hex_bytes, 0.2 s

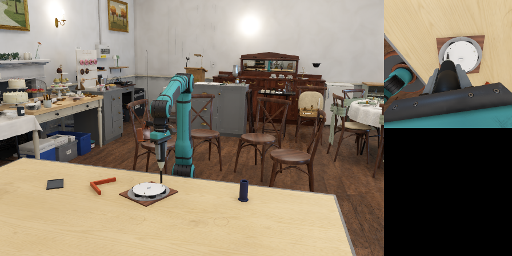R -139 487 1503, 1 100 0, -50 1 -87, 38. Base. Camera 671, 0 23 97, 100 -2 0

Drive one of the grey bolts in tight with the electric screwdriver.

800800800800800800BFA800800800
